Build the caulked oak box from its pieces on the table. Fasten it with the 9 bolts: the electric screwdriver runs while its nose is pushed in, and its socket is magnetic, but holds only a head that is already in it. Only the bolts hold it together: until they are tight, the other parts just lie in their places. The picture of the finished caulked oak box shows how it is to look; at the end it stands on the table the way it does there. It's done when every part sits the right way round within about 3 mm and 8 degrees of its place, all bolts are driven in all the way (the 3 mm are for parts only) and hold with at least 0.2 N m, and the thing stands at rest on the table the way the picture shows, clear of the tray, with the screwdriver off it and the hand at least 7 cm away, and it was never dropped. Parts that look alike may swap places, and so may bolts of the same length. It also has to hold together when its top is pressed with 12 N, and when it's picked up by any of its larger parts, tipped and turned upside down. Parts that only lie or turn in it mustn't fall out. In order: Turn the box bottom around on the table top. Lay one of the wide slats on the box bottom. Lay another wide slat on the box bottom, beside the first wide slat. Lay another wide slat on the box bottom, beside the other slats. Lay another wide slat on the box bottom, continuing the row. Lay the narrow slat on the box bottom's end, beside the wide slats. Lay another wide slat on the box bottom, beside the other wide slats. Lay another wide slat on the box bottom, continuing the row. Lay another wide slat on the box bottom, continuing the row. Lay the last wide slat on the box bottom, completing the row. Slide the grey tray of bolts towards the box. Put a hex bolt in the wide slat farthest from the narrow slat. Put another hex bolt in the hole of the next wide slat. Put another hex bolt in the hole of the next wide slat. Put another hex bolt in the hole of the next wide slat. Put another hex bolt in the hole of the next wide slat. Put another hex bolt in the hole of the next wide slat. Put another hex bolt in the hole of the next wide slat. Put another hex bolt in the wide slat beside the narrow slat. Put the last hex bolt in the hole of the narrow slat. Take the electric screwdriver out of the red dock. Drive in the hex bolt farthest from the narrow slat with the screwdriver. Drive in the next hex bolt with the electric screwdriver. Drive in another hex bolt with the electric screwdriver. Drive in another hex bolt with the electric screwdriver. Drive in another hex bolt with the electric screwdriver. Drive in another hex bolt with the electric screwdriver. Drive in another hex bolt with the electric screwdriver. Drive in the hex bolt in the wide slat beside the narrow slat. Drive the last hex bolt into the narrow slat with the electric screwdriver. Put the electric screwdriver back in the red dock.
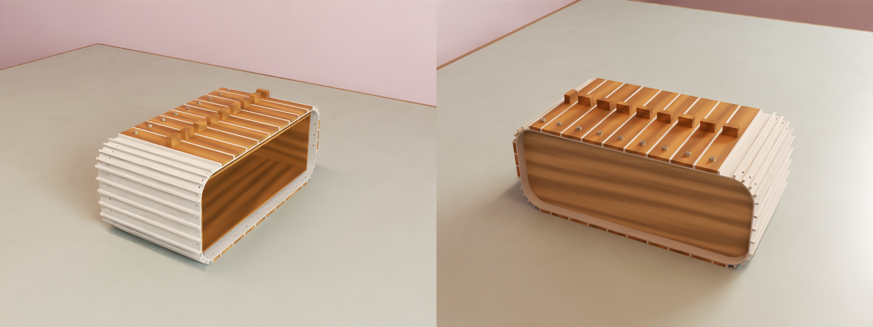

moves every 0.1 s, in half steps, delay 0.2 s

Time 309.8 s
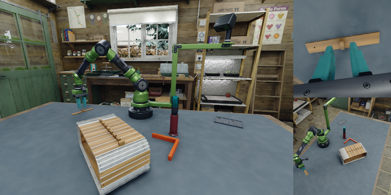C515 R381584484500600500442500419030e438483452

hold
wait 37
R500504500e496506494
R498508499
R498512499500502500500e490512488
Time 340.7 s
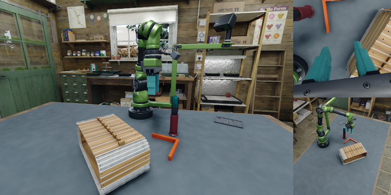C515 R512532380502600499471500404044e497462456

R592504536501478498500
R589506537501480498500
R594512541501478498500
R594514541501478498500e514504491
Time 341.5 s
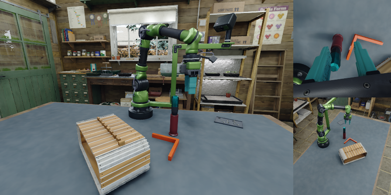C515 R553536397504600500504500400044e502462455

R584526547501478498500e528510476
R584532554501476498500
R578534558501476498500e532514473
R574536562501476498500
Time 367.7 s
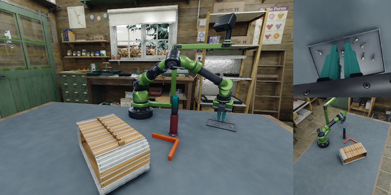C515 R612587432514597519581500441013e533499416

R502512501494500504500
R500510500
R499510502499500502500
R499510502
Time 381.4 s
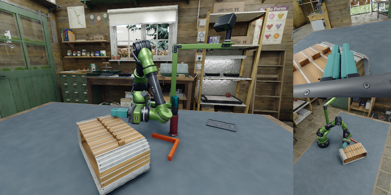C515 R461556387401498511511499599006e495488408

hold
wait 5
R500502500
R497504501
R497506501499500497500
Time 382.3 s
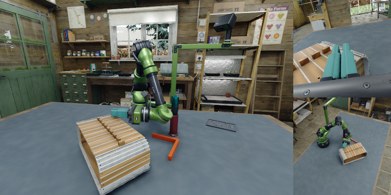C515 R461556387401498511511500599006e495488408

R498506499499500497514
R500502500499500497506
R500502500
hold
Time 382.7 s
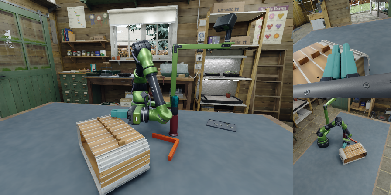C515 R461557387401500511511500599007e494488408

hold
hold
hold
hold
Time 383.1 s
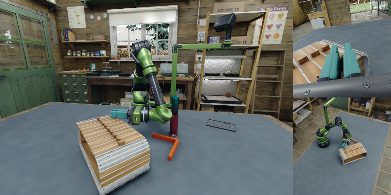C515 R461557387401500511511500599012e494488408

hold
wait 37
R500498500
R502494501
R504486500
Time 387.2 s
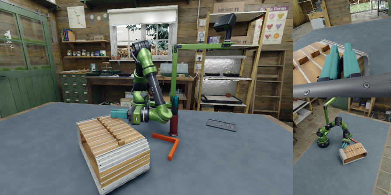C515 R461557387401500511511500599012e494488408

R508478497498500495500
R516468495498498486500
R529456492498498477500
R544448489497496467500
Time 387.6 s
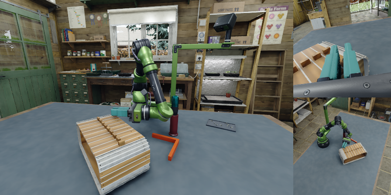C515 R462553386401504511511500599012e494483413

R560442488496494460500
R573440493497492458500
R582440497499488459500
R588446504499486463512
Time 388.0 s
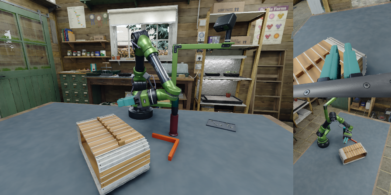C515 R474541384405530507507500600012e492471428

R591458511499486466500
R596468515501484467500
R598478519503482468500
R599486522504480471500e504494518
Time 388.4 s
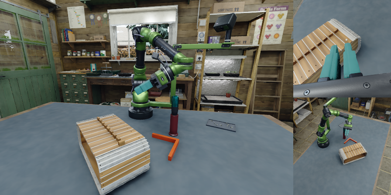C515 R494530386417556497496500600020e494465441

R599496526505478473500
R599504530504478475500
R602510534506476476500
R599518535507476477500
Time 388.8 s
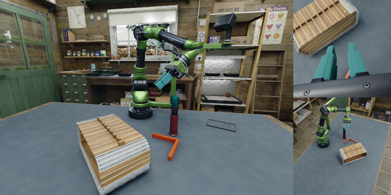C515 R516528391433573486480500598024e495464444

R597528534506474479500
R594536535507474481500
R592542536508474484500
R590550535508472484500e523522455
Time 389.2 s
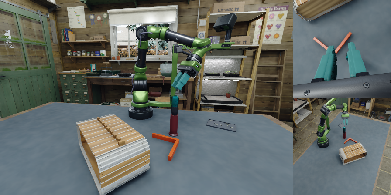C515 R538532399450584478461500592024e499466441

R588554534508470484500
R586554530509470487500
R585554532508468488500
R583556531508466488500
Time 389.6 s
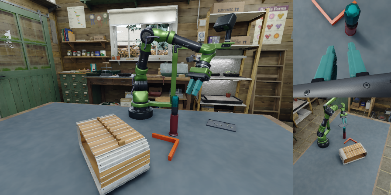C515 R558543407465590475441500581024e506471431

R583562527510466489500e549544458
R583568522511464492500
R582570520509460491500
R582572515508458493500
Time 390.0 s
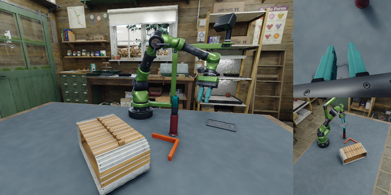C515 R577556414478594474423499564024e517480423

R582576515510454494500
R579576513509448496500e551564475
R571572511509444496500
R559564508508446497500
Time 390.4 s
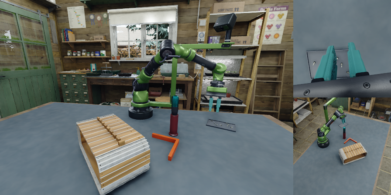C515 R595572418491597476406499534024e530493418

R543550504505452498500
R527536500503464499500
R515522501503476499500
R507512499501488498500
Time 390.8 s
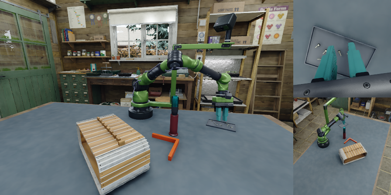C515 R607584420500598480400500497024e536502416

R501504498500496500500
hold
R500500500
hold
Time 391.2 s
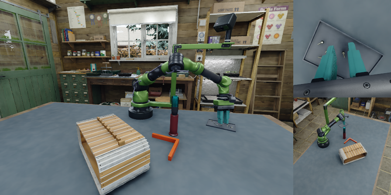C515 R608586420502598481401500488024e536503416

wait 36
R500500500500500500489
R500502500
R500506500500502500500
R500508500
R500510500500502500500
R498510499500504500500
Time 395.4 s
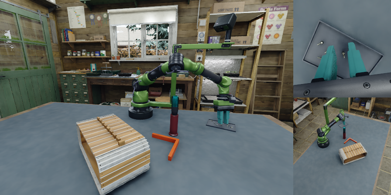C515 R608587420502598481401500489024e536503416

R498510499
R500510500
R500510500
R500510500
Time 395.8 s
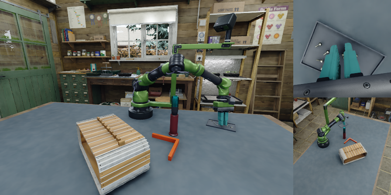C515 R608589420501598481400500491013e537504415

R500510500
hold
R498504499
hold
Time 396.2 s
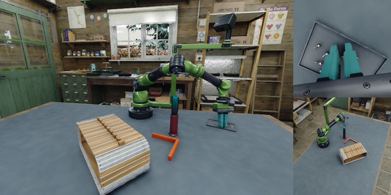C515 R608591420501598481400500491013e537505415

R500504500500500500487
hold
hold
R498504499
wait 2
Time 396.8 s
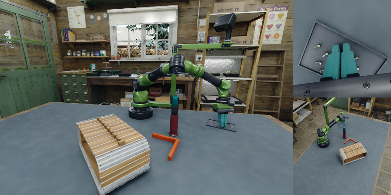C515 R608591420502598481400500491006e537505415

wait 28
R498500499
R498494499
R499480497500504500500e494494499
R496464495500512500500
R486452488498524499500
R478442482498536499500
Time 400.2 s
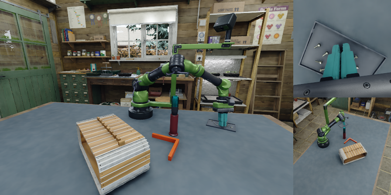C515 R608588420501598481400500494006e536503415

R468436470497546501500
R459432457495554502500e472464506
R448434449494556504500
R439438444493554505500
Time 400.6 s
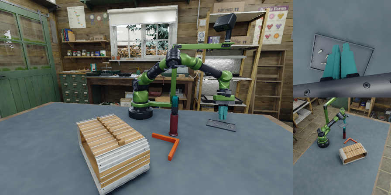C515 R602575414495598479403500524006e530495417

R430444444490550506500
R423450449489544508500
R416456453490540511500e458468508
R414460454490538511500
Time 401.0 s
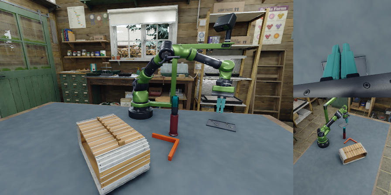C515 R588561402484596477420500560006e521486419

R411462454490534511500
R409466458491532513500
R405470462492530516500
R401472465492528516500
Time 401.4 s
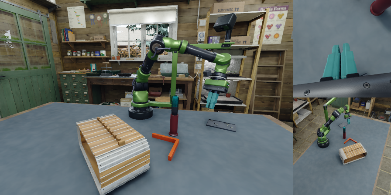C515 R568552392470592477440501580006e511479422

R398474466491528518500e465480516
R398476466491526518500
R397482470493524519500
R395488473494524521500
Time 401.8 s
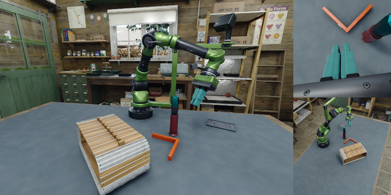C515 R546546384454586479459500591006e503474426

R395490478493522523500
R395492482494522524500
R394498484495520527500e482498500
R392506487494520529500
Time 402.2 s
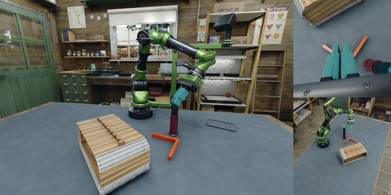C515 R522543378438577485476500597006e499471429

R391510494496518529500
R392512501497518532500
R394518504497518537500
R395522507500516540500
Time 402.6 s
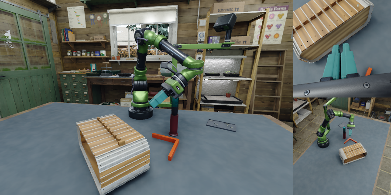C515 R498545376421561493491500600006e496472428

R401524512501516546500e500532455
R409526519501514550500
R428524517501512550500
R449518512502508544500
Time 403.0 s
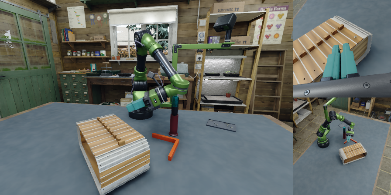C515 R475550379405532504505499600006e496478419

R470510507503506533500
R485504503502504519500
R496502500500502509500
hold
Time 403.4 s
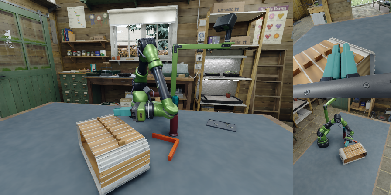C515 R465553381401502511511500599006e502486411

hold
hold
hold
hold
hold
